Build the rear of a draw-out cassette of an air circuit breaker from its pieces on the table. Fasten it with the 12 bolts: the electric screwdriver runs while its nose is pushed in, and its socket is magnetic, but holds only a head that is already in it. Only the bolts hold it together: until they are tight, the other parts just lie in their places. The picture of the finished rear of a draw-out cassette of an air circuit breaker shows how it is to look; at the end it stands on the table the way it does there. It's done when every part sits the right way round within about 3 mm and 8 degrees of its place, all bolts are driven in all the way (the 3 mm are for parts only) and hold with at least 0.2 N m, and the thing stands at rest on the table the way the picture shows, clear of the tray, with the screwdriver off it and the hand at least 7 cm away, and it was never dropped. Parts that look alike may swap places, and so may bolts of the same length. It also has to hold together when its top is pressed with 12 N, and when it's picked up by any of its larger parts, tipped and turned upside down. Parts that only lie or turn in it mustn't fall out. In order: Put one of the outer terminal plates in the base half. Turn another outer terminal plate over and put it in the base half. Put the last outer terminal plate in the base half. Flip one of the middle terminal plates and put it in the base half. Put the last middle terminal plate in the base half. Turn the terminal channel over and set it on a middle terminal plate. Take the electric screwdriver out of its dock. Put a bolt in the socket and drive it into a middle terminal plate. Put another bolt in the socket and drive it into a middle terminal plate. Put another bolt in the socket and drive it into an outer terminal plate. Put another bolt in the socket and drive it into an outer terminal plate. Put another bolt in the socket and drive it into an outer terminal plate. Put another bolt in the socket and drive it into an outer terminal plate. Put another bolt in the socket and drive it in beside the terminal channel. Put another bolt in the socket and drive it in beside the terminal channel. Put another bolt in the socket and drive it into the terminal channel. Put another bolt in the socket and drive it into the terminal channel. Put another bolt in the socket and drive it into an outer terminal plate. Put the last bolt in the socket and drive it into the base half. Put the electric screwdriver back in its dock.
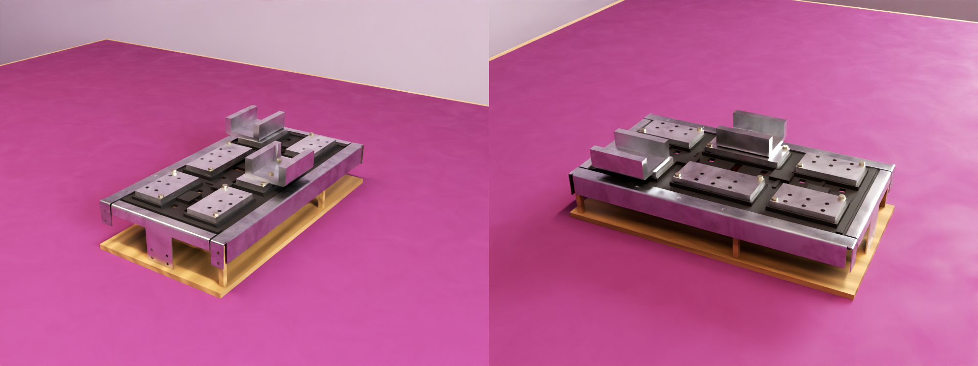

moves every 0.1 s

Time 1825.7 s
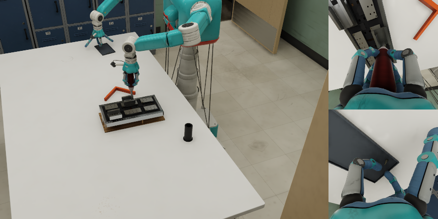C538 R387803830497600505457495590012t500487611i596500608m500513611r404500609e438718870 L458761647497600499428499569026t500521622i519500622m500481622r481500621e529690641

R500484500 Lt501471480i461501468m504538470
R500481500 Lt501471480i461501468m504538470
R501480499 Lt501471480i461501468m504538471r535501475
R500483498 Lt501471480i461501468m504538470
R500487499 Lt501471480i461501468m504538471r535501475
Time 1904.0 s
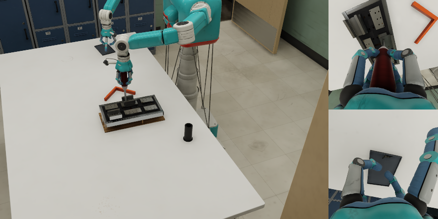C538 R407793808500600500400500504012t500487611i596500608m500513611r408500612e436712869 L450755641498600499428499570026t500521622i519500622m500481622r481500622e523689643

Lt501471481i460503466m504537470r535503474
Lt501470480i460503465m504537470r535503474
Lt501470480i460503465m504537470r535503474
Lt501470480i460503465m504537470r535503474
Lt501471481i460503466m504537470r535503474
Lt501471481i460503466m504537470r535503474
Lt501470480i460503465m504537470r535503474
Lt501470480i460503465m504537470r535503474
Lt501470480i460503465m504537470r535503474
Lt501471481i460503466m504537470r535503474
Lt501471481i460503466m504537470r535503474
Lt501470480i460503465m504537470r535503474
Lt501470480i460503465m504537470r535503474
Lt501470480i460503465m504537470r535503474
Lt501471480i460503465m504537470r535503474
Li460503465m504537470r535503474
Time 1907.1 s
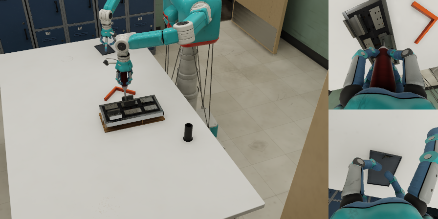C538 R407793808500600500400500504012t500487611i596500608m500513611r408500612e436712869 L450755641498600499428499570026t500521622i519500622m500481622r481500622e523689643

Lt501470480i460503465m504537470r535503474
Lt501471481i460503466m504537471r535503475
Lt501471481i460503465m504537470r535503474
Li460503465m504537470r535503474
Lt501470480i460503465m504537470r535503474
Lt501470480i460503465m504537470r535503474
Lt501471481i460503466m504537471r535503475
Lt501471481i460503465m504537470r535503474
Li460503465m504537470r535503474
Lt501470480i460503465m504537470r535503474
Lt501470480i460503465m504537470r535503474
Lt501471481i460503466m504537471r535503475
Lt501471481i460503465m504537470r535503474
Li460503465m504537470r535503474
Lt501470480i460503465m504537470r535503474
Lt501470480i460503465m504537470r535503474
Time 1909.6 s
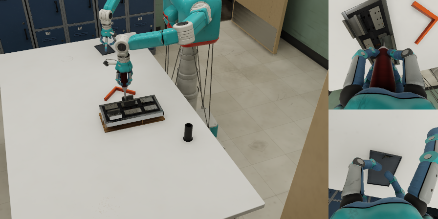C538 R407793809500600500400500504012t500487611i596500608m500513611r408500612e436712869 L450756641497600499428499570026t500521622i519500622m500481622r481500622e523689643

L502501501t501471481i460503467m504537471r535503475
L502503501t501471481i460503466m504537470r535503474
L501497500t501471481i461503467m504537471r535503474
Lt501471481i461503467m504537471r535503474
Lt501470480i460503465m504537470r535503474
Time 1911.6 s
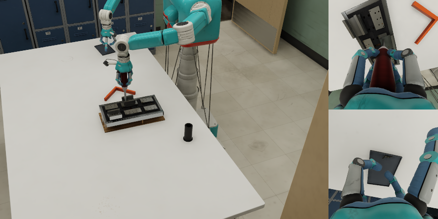C538 R407793809500600500400500504012t500487611i596500608m500513611r408500612e436712869 L450756641498600499428499570026t500521622i519500622m500481622r481500622e523689643

Lt501471481i460503466m504537471r535503474
Lt501471481i460503466m504537471r535503474
Lt501471481i460503466m504537471r535503474
Lt501471481i460503466m504537471r535503474
Lt501471481i460503466m504537471r535503474
Lt501471481i460503466m504537471r535503474
Lt501471481i460503466m504537471r535503474
Lt501471481i460503466m504537471r535503474
Lt501471481i460503466m504537471r535503474
Lt501471481i460503466m504537471r535503474
Lt501471481i460503466m504537471r535503474
Lt501471481i460503466m504537471r535503474
Lt501471481i460503466m504537471r535503474
Lt501471481i460503466m504537471r535503474
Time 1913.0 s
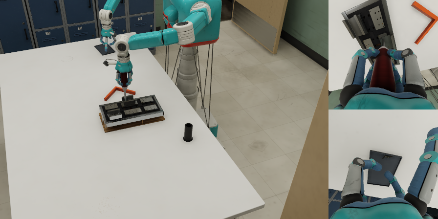C538 R407793809500600500400500504012t500487611i596500608m500513611r408500612e436712869 L450756641498600499428499570026t500521622i519500622m500481622r481500622e523689643

Lt501471481i460503466m504537471r535503474
Lt501471481i460503466m504537471r535503474
Lt501471481i460503466m504537471r535503474
Lt501471481i460503466m504537471r535503474
Lt501471481i460503466m504537471r535503474
Lt501471481i460503466m504537471r535503474
Lt501471481i460503466m504537471r535503474
Lt501471481i460503466m504537471r535503474
Lt501471481i460503466m504537471r535503474
Lt501471481i460503466m504537471r535503474
Lt501471481i460503466m504537471r535503474
Lt501471481i460503466m504537471r535503474
Lt501471481i460503466m504537471r535503474
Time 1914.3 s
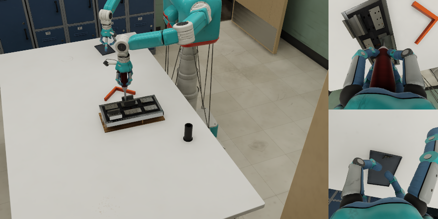C538 R407793809500600500400500504012t500487611i596500608m500513611r408500612e436712869 L450756641498600499428499570026t500521622i519500622m500481622r481500622e523689643

Lt501471481i460503466m504537471r535503474
Lt501471481i460503466m504537471r535503474
Lt501471481i460503466m504537471r535503474
Lt501471481i460503466m504537471r535503474
Lt501471481i460503466m504537471r535503474
Lt501471481i460503466m504537471r535503474
Lt501471481i460503466m504537471r535503474
Lt501471481i460503466m504537471r535503474
Lt501471481i460503466m504537471r535503474
Lt501471481i460503466m504537471r535503474
Lt501471481i460503466m504537471r535503474
Lt501471481i460503466m504537471r535503474
Lt501471481i460503466m504537471r535503474
Lt501471481i460503466m504537471r535503474
Lt501471481i460503466m504537471r535503474
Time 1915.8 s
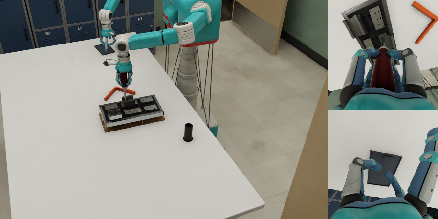C538 R407793809500600500400500504012t500487611i596500608m500513611r408500612e436712869 L450756641498600499428499570026t500521622i519500622m500481622r481500622e523689643

Lt501471481i460503466m504537471r535503474
Lt501471481i460503466m504537471r535503474
Lt501471481i460503466m504537471r535503474
Lt501471481i460503466m504537471r535503474
Lt501471481i460503466m504537471r535503474
Lt501471481i460503466m504537471r535503474
Lt501471481i460503466m504537471r535503474
Lt501471481i460503466m504537471r535503474
Lt501471481i460503466m504537471r535503474
Lt501471481i460503466m504537471r535503474
Lt501471481i460503466m504537471r535503474
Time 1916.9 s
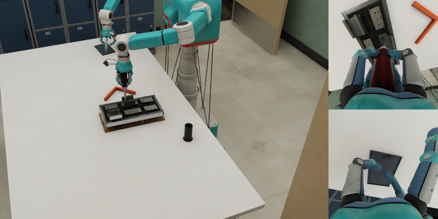C538 R407793809500600500400500504012t500487611i596500608m500513611r408500612e436712869 L450756641498600499428499570026t500521622i519500622m500481622r481500622e523689643

Lt501471481i460503466m504537471r535503474
Lt501471481i460503466m504537471r535503474
Lt501471481i460503466m504537471r535503474
Lt501471481i460503466m504537471r535503474
Lt501471481i460503466m504537471r535503474
L502497501t501471481i460503466m504537471r535503474
L501496501t501471481i460503466m504537471r535503474
L501495501t501471481i460503466m504537471r535503474
Li460503465m504537471r535503474
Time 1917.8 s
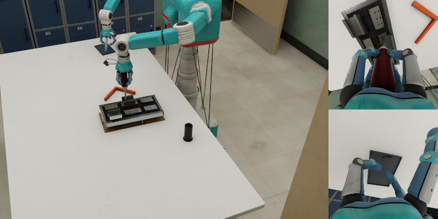C538 R407793808500600500400500504012t500487611i596500608m500513611r408500612e436712869 L451756641498600499428499570026t500521622i519500622m500481622r481500622e523689643

L501496501i460503465m504537471r535503474
L501498501i460503465m504537471r535503474
L500499501t501471481i460503466m504537471r535503474
L501500501t501471481i460503466m504537471r535503474
L501500501i460503465m504537471r535503474
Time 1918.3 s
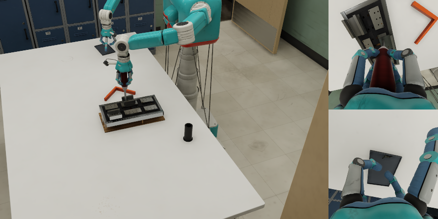C538 R407793808500600500400500504012t500487611i596500608m500513611r408500612e436712869 L450756641498600499428499570026t500521622i519500622m500481622r481500622e523689643

L501500501i460503465m504537471r535503474
L501501501i460503465m504537471r535503474
L501502501t501471481i460503466m504537471r535503474
L501503500t501471481i461503466m504537471r535503474
L501497500t501471481i461503466m504537471r535503474
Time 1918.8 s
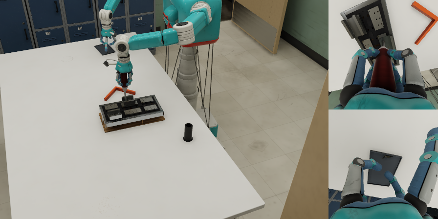C538 R407793809500600500400500504012t500487611i596500608m500513611r408500612e436712869 L450757641497600499428499569026t500521622i519500622m500481622r481500622e523690643

Lt501471481i460503466m504537471r535503474
Lt501471481i460503466m504537471r535503474
Li460503466m504537471r535503474
Lt501471480i461503466m504537471r535503474
Lt501471480i461503466m504537471r535503474
Li460503466m504537471r535503474
Lt501471481i460503466m504537471r535503474
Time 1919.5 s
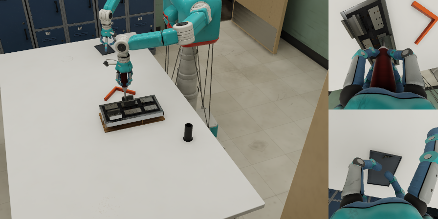C538 R407793808500600500400500504012t500487611i596500608m500513611r408500612e436712869 L450757641498600499428499570026t500521622i519500622m500481622r481500622e523689643

Lt501471481i460503466m504537471r535503474
Lt501471481i460503466m504537471r535503474
Li460503466m504537471r535503474
Lt501471480i460503466m504537471r535503474
Lt501471480i460503466m504537471r535503474
Li460503466m504537471r535503474
Lt501471481i460503466m504537471r535503474
Lt501471481i460503466m504537471r535503474
Lt501471481i460503466m504537471r535503474
Lt501471481i460503466m504537471r535503474
Li460503466m503537471r535503474
Li460503466m503537471r535504474
Li460503466m503537471r535504474
Li460503466m503537471r535504474
Li460503466m503537471r535504474
Li460503466m503537471r535504474
Li460503466m503537471r535504474
Li460503466m503537471r535504474
Li460503466m503537471r535504474
Lt501471481i460503466m503537472r535504474
Lt501471481i460503466m503537472r535504474
Li460503466m503537471r535504474
Lt501471480i460503466m503537471r535504474
Lt501471480i460503466m503537471r535504474
Lt501471481i460503466m503537471r535504474
Lt501471481i460503466m503537471r535504474
Lt501471481i460503466m503537471r535504474
Li460503466m503537471r535504474
Li460503466m503537471r535504474
Lt501471480i460503466m503537471r535504474
Lt501471480i460503466m503537471r535504474
Lt501471481i460503466m503537471r535504474
Lt501471481i460503466m503537471r535504474
Lt501471481i460503466m503537471r535504474
Li460503466m503537471r535504474
Li460503466m503537471r535504474
Li460503466m503537471r535504474
Li460503466m503537471r535504474
Li460503466m503537471r535504474
Li460503466m503537471r535504474
Li460503466m503537471r535504474
Li460503466m503537471r535504474
Li460503466m503537471r535504474
Li460503466m503537471r535504474
Li460503466m503537471r535504474
Li460503466m503537471r535504474
Li460503466m503537471r535504474
Li460503466m503537471r535504474
Li460503466m503537471r535504474
Li460503466m503537471r535504474
Li460503466m503537471r535504474
Li460503466m503537471r535504474
Li460503466m503537471r535504474
Li460503466m503537471r535504474
Li460503466m503537471r535504474
Li460503466m503537471r535504474
Li460503466m503537471r535504474
Li460503466m503537471r535504474
Li460503466m503537471r535504474
Li460503466m503537471r535504474
Li460503466m503537471r535504474
Li460503466m503537471r535504474
Li460503466m503537471r535504474
Li460503466m503537471r535504474
Li460503466m503537471r535504474
Li460503466m503537471r535504474
Li460503466m503537471r535504474
Lt501471481i460503466m503537472r535504474
Lt501471481i460503466m503537472r535504474
Li460503466m503537471r535504474
Lt501471480i460503466m503537471r535504474
Lt501471480i460503466m503537471r535504474
Lt501471481i460503466m503537471r535504474
Lt501471481i460503466m503537471r535504474
Lt501471481i460503466m503537471r535504474
Lt501471481i460503466m503537471r535504474
Lt501471481i460503466m503537471r535504474
Li460503466m503537472r535504474
Li460503466m503537472r535504474
Li460503466m503537471r535504474
Lt501471480i460503466m503537471r535504474
Li460503466m503537471r535504474
Lt501471481i460503466m503537471r535504474
Lt501471481i460503466m503537471r535504474
Lt501471481i460503466m503537471r535504474
Lt501471481i460503466m503537471r535504474
Lt501471481i460503466m503537471r535504474
Li460503466m503537471r535504474
Li460503466m503537471r535504474
Li460503466m503537471r535504474
Li460503466m503537471r535504474
Li460503466m503537471r535504474
Li460503466m503537471r535504474
Li460503466m503537471r535504474
Li460503466m503537471r535504474
Li460503466m503537471r535504474
Li460503466m503537471r535504474
Li460503466m503537471r535504474
L501496500i460503466m503537471r535504474
L501495500i460503466m503537471r535504474
L501495499i460503466m503537472r535504474
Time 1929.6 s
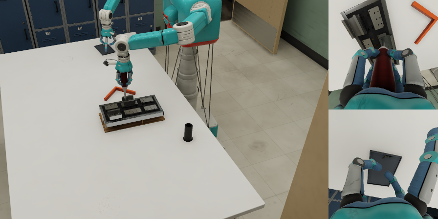C538 R407793808500600500400500504012t500487611i596500608m500513611r408500612e436712869 L450756641498600499428499570026t500521622i519500622m500481622r481500622e523689643

Li460503466m503537472r535504474
L501498500i460503466m503537472r535504474
L501499500i460503466m503537471r535504474
L501500500i460503466m503537471r535504474
L501500500i460503466m503537471r535504474
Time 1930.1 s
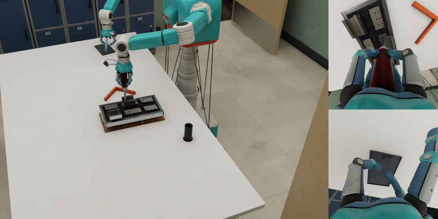C538 R407793808500600500400500504012t500487611i596500608m500513611r408500612e436712869 L450757641498600499428499570026t500521622i519500622m500481622r481500622e523689643

L501501500i460503466m503537471r535504474
L501502501t501471481i460503466m503537471r535504474
L502503501t501471481i461503466m503537471r535504474
L501497500t501471481i461503467m503537471r535504474
Lt501471481i461503467m503537471r535504474
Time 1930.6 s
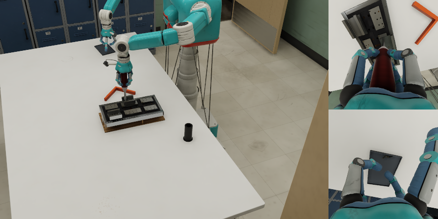C538 R407793809500600500400500504012t500487611i596500608m500513611r408500612e436712869 L450757641498600499428499570026t500521622i519500622m500481622r481500622e523690643

Lt501471481i460503466m503537471r535504474
Lt501471481i460503466m503537471r535504474
Lt501471481i460503466m503537471r535504474
Lt501471481i460503466m503537471r535504474
Lt501471481i460503466m503537471r535504474
Lt501471481i460503466m503537471r535504474
Lt501471481i460503466m503537471r535504474
Lt501471481i460503466m503537471r535504474
Lt501471481i461503466m503537471r535504474
Lt501471481i461503466m503537471r535504474
Lt501471481i460503466m503537471r535504474
Lt501471481i460503466m503537471r535504474
Lt501471481i460503466m503537471r535504474
Lt501471481i460503466m503537471r535504474
Lt501471481i460503466m503537471r535504474
Lt501471481i460503466m503537471r535504474
Lt501471481i460503466m503537471r535504474
Lt501471481i460503466m503537471r535504474
Lt501471481i460503466m503537471r535504474
Lt501471481i460503466m503537471r535504474
Lt501471481i460503466m503537471r535504474
Lt501471481i460503466m503537471r535504474
Lt501471481i460503466m503537471r535504474
Lt501471481i460503466m503537471r535504474
Lt501471481i460503466m503537471r535504474
Lt501471481i460503466m503537471r535504474
Lt501471481i460503466m503537471r535504474
Lt501471481i460503466m503537471r535504474
Lt501471481i460503466m503537471r535504474
Lt501471481i460503466m503537471r535504474
Lt501471481i460503466m503537471r535504474
Lt501471481i460503466m503537471r535504474
Lt501471481i460503466m503537471r535504474
Lt501471481i460503466m503537471r535504474
Lt501471481i460503466m503537471r535504474
Lt501471481i460503466m503537471r535504474
Lt501471481i460503466m503537471r535504474
Lt501471481i460503466m503537471r535504474
Lt501471481i460503466m503537471r535504474
Lt501471481i460503466m503537471r535504474
Lt501471481i460503466m503537471r535504474
Lt501471481i460503466m503537471r535504474
Lt501471481i460503466m503537471r535504474
Lt501471481i460503466m503537471r535504474
Lt501471481i460503466m503537471r535504474
Lt501471481i460503466m503537471r535504474
Lt501471481i460503466m503537471r535504474
Lt501471481i460503466m503537471r535504474
Lt501471481i460503466m503537471r535504474
Lt501471481i460503466m503537471r535504474
Li460503466m503537471r535504474
Li460503466m503537471r536504474
Li460503466m503537471r536504474
Li461503466m503537471r535504474
Li460503466m503537471r536504474
Li460503466m503537471r536504474
Li460503466m503537471r536504474
Li460503466m503537471r536504473
Li460503466m503537471r536504473
Li460503466m503537471r536504473
Li460503466m503537471r536504473
Li460503466m503537471r536504473
Li460503466m503537471r536504473
Li460503466m503537471r536504473
Li460503466m503537471r536504473
Li460503466m503537471r536504473
Li460503466m503537471r536504473
Li460503466m503537471r536504473
Li460503466m503537471r536504473
Li460503466m503537471r536504473
Li460503466m503537471r536504473
Li460503466m503537471r536504473
Li460503466m503537471r536504473
L502498501i460503466m503537471r536504473
Li460503466m503537471r536504473
L501500500i461503467m503537471r536504473
L501501500i461503467m503537471r536504473
Li461503466m503537471r536504473
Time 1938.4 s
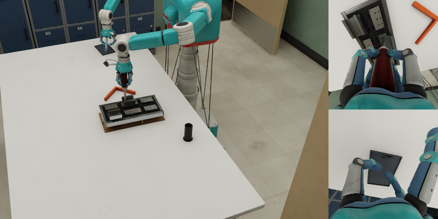C538 R407793809500600500400500504012t500487611i596500608m500513611r408500612e436712869 L450757641497600499428499570026t500521622i519500622m500481622r481500622e523690643

L501498500i461503466m503537471r536504473
Li461503467m503537471r536504473
L501498500i460503466m503537471r536504473
Li460503466m503537471r536504473
Li460503466m503537471r536504473
Li461503467m503537471r536504473
Li461503467m503537471r536504473
Li461503466m503537471r536504473
Li460503466m503537471r536504473
Li460503466m503537471r536504473
Li461503467m503537471r536504473
Li461503467m503537471r536504473
Li460503466m503537471r536504473
Li460503466m503537471r536504473
Li461503466m503537471r536504473
Li461503467m503537471r536504473
Li461503467m503537471r536504473
Li460503466m503537471r536504473
Li460503466m503537471r536504473
Li461503466m503537471r536504473
Li461503467m503537471r536504473
Li461503467m503537471r536504473
Li460503466m503537471r536504473
Li460503466m503537471r536504473
Li461503466m503537471r536504473
Li461503467m503537471r536504473
Li461503467m503537471r536504473
Li460503466m503537471r536504473
Li460503466m503537471r536504473
Li461503467m503537471r536504473
Li461503467m503537471r536504473
Li460503466m503537471r536504473
Li460503466m503537471r536504473
Li461503467m503537471r536504473
Li461503467m503537471r536504473
Li460503467m503537471r536504473
Li460503466m503537471r536504473
Li460503466m503537471r536504473
Li461503467m503537471r536504473
Li461503467m503537471r536504473
Li460503467m503537471r536504473
Li460503467m503537471r536504473
Li460503467m503537471r536504473
Li461503467m503537471r536504473
Li461503467m502537471r536504473
Li460503467m502537471r536504473
Li460503467m502537471r536504473
Li461503467m502537471r536504473
Li461503467m502537471r536504473
Li461503467m502537471r536504473
Li461503467m502537471r536504473
Li461503467m502537471r536504473
Li461503467m502537471r536504473
Li461503467m502537471r536504473
Li461503467m502537471r536504473
Li461503467m502537471r536504473
Li461503467m502537471r536504473
Li461503467m502537471r536504473
Li461503467m502537471r536504473
Li461503467m502537471r536504473
Li461503467m502537471r536504473
Li461503467m502537471r536504473
Li461503467m502537471r536504473
Li461503467m502537471r536504473
Li461503467m502537471r536504473
Li461503467m502537471r536504473
Li461503467m502537471r536504473
Li461503467m502537471r536504473
Li461503467m502537471r536504473
Li461503467m502537471r536504473
Li461503467m502537471r536504473
Li461503467m502537471r536504473
Li461503467m502537471r536504473
Li461503467m502537471r536504473
Li461503467m502537471r536504473
L501499500i461503467m502537471r536504473
L501500500i461503467m502537471r536504473
L501501500i461503467m502537471r536504473
L501503500i461503466m502537470r536504472
L501503500i461503466m502537470r536504472
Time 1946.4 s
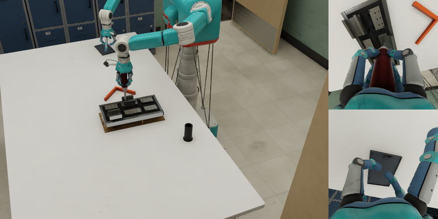C538 R407793809500600500400500504012t500487611i596500608m500513611r408500612e436712869 L450757641497600499428499570026t500521622i519500622m500481622r481500622e523690643

L501498500i461503467m502537471r536504473
Li461503467m502537470r536504473
Li461503467m502537470r536504473
Li461503467m502537470r536504473
Li461503467m502537471r536504473
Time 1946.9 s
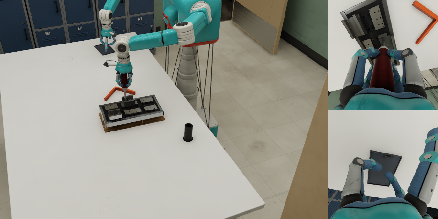C538 R407793809500600500400500504012t500487611i596500608m500513611r408500612e436712869 L450757641498600499428499570026t500521622i519500622m500481622r481500622e523690643

Li461503467m502537471r536504473
Li461503467m502537470r536504473
Li461503467m502537470r536504473
Li461503467m502537470r536504473
Li461503467m502537470r536504473
Li461503467m502537470r536504473
Li461503467m502537470r536504473
Li461503467m502537470r536504473
Li461503467m502537470r536504473
Li461503467m502537470r536504473
Li461503467m502537470r536504473
Li461503467m502537470r536504473
Li461503467m502537470r536504473
Li461503467m502537470r536504473
Li461503467m502537470r536504473
Li461503467m502537470r536504473
Li461503467m502537470r536504473
Li461503467m502537470r536504473
Li461503467m502537470r536504473
Li461503467m502537470r536504473
Li461503467m502537470r536504473
Li461503467m502537470r536504473
Li461503467m502537470r536504473
Li461503467m502537470r536504473
Li461503467m502537470r536504473
Li461503467m502537470r536504473
Li461503467m502537470r536504473
Li461503467m502537470r536504473
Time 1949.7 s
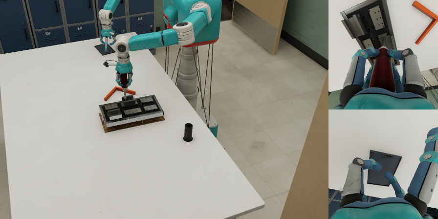C538 R407793808500600500400500504012t500487611i596500608m500513611r408500612e436712869 L450757640498600499428499570026t500521622i519500622m500481622r481500622e523690643

Li461503467m502537470r536504473
Li461503467m502537470r536504473
Li461503467m502537470r536504473
Li461503467m502537470r536504473
Li461503467m502537470r536504473
Li461503467m502537470r536504473
Li461503467m502537470r536504473
Li461503467m502537470r536504473
Li461503467m502537470r536504473
Li461503467m502537470r536504473
Li461503467m502537470r536504473
Li461503467m502537470r536504473
Li461503467m502537470r536504473
Li461503467m502537470r536504473
Li461503467m502537470r536504473
Li461503467m502537470r536504473
Li461503467m502537470r536504473
Li461503467m502537470r536504473
Li461503467m502537470r536504473
Li461503467m502537470r536504473
Li461503467m502537470r536504473
Li461503467m502537470r536504473
Li461503467m502537470r536504473
Li461503467m502537470r536504473
Li461503467m502537470r536504473
Li461503467m502537470r536504473
Li461503467m502537470r536504473
Li461503467m502537470r536504473
Li461503467m502537470r536504473
Li461503467m502537470r536504473
Li461503467m502537470r536504473
Li461503467m502537470r536504473
Li461503467m502537470r536504473
Li461503467m502537470r536504473
Li461503467m502537470r536504473
Li461503467m502537470r536504473
Li461503467m502537470r536504473
Li461503467m502537470r536504473
Li461503467m502537470r536504473
L501498501i461503467m502537470r536504473
L501499501i461503467m502537470r536504473
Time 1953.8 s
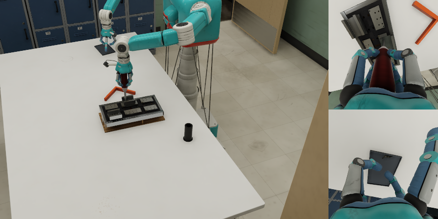C538 R407793808500600500400500504012t500487611i596500608m500513611r408500612e436712869 L450757641498600499428499570026t500521622i519500622m500481622r481500622e523690643

L501500501i461503467m502537470r536504473
L501500500i461503467m502537470r536504473
L501500501i461503467m502537470r536504473
L501499501i461503467m502538470r536504473
Li461503467m502538470r536504473
L501498500i461503467m502537470r536504473
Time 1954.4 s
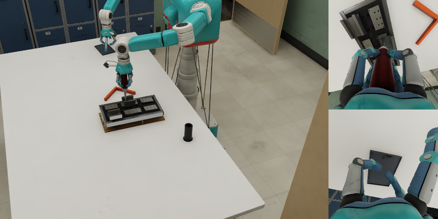C538 R407793808500600500400500504012t500487611i596500608m500513611r408500612e436712869 L450759641498600499428499570026t500521622i519500622m500481622r481500622e523690643

Li461503467m502537470r536504473
Li461503467m502538470r536504473
Li461503467m502538470r536504473
Li461503467m502538470r536504473
Li461503467m502538470r536504473
Li461503467m502538470r536504473
Li461503467m502538470r536504473
L501500501i461503467m502538470r536504473
L501503501i461503467m502538470r536504473
L501505500i461503467m502537470r536504473
L501505500i461503467m502537470r536504473
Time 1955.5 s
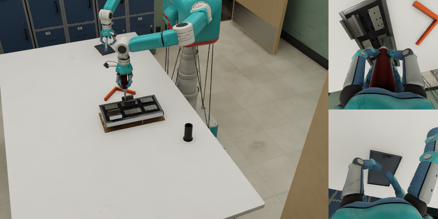C538 R407793809500600500400500504012t500487611i596500608m500513611r408500612e436712869 L450759641497600499428498570026t500521622i519500622m500481622r481500622e523691643

L502504500i461503467m502537470r536504473
Li461503467m502537470r536504472
Li461503467m502537470r536504472
Li461503467m502537470r536504472
Li461503467m502537470r536504473e500507499
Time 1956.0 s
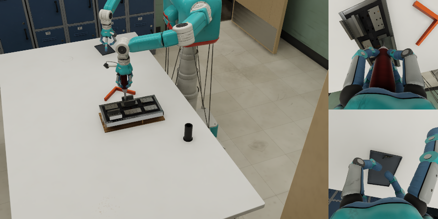C538 R407793809500600500400500504012t500487611i596500608m500513611r408500612e436712869 L450760641497600499428498570026t500521622i519500622m500481622r481500622e523691643

L502505500i461503467m502537470r536504473
L502506500i461503467m502537470r536504473
L502505500i461503467m502537470r536504473
L502506500i461503467m502537470r536504473
Li461503468m502537471r536504473
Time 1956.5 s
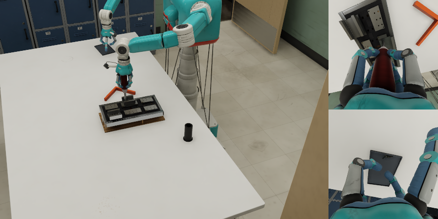C538 R407793809500600500400500504012t500487611i596500608m500513611r408500612e436712869 L450760641497600499428498569026t500521622i519500622m500481622r481500622e523693643

L502507500i461503468m502537471r536504473
Li461503467m502537470r536504473
Li461503467m502537470r536504473
L502507499i461503467m502537470r536504473
Li461503468m502537471r536504473
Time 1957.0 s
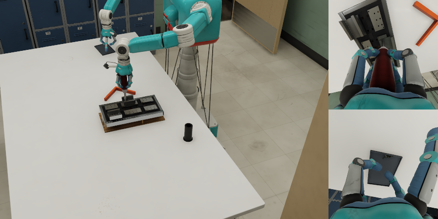C538 R407793809500600500400500504012t500487611i596500608m500513611r408500612e436712869 L450760641497600499428498569026t500521622i519500622m500481622r481500621e523693643

Li461503467m502537470r536504473
L503508500i461503467m502537470r536504473
Li461503467m502537470r536504473
Li461503468m502537471r536504473
L502507499i461503468m502537471r536504473
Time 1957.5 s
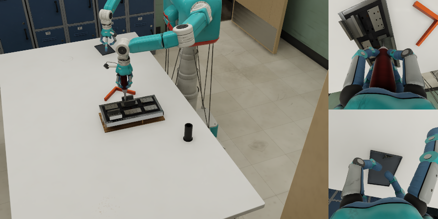C538 R407793809500600500400500504012t500487611i596500608m500513611r408500612e436712869 L450760641497600499428498569026t500521622i519500622m500481621r481500621e523693643

Li461503468m502537471r536504473
Li461503468m502537471r536504473
Li461503467m502537471r536504473
Li461503467m502537471r536504473
L502507499i461503468m502537471r536504473
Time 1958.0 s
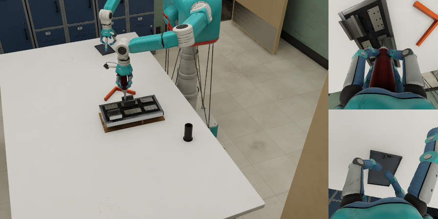C538 R407793809500600500400500504012t500487611i596500608m500513611r408500612e436712869 L450761641497600499428498569026t500521622i519500622m500481622r481500621e523693643

Li461503468m502537471r536504473
L503507500i461503467m502537471r536504473
Li461503467m502537471r536504473
Li461503468m502537471r536504473
L502508499i461503468m502537471r536504473
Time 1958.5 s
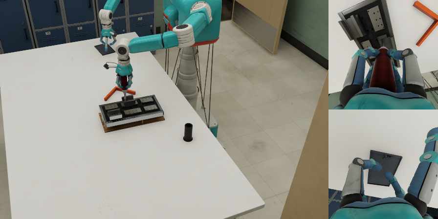C538 R407793809500600500400500504012t500487611i596500608m500513611r408500612e436712869 L450761641497600499428498569026t500521622i519500622m500481622r481500621e523693643

Li461503468m502537471r536504473
Li461503468m502537471r536504473
Li461503467m502537471r536504473
Li461503467m502537471r536504473
Li461503468m502537471r536504473
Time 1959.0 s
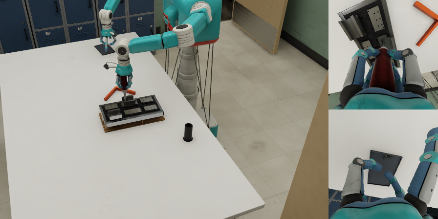C538 R407793809500600500400500504012t500487611i596500608m500513611r408500612e436712869 L450761641497600499428498569026t500521622i519500622m500481622r481500621e523693643

Li461503468m502537471r536504473
Li461503468m502537471r536504473
Li461503467m502537471r536504473
Li461503467m502537471r536504473
Li461503468m502537471r536504473
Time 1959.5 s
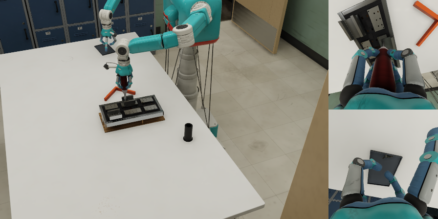C538 R407793809500600500400500504012t500487611i596500608m500513611r408500612e436712869 L450761641497600499428498569026t500521622i519500622m500481621r481500621e523693643

Li461503468m502537471r536504473
L502507499i461503468m502537471r536504473
Li461503467m502537471r536504473
Li461503467m502537471r536504473
Li461503467m502537471r536504473
Li461503468m502537471r536504473
Li461503468m502537471r536504473
Li461503467m502537471r536504473
Li461503467m502537471r536504473
R500500499 Li461503467m502537471r536504473
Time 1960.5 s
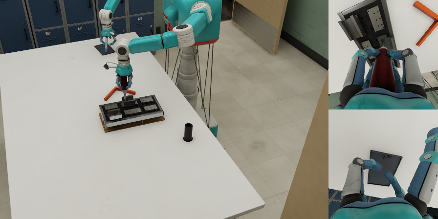C538 R407793809500600500400500504012t500487611i596500608m500513611r408500612e436712869 L450761641497600499428498570026t500521622i519500622m500481622r481500621e523693643

R500502499 Li461503468m502537471r536504473
R500505500500500499500 Li461503468m502537471r536504473
R500509500500501498500 Li461503467m502537471r536504473
R500513499500501498500 Li461503467m502537471r536504473
R500515499500501498500 Li461503468m502537472r536504474
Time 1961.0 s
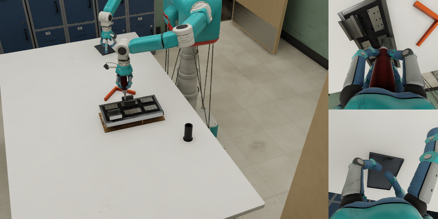C538 R407797809502600500400502505012t500487611i596500608m500513611r408500612e437715868 L450761641497600499428498570026t500521622i519500622m500481622r481500621e523693643

R500516500500501498500 Li461503468m502537472r536504474
R500515500500501498500 Li461503467m502537471r536504473
R500512500 Li461503467m502537471r536504473
R500509500 Li461503468m502537472r536504474
R500506500 Li461503468m502537472r536504474
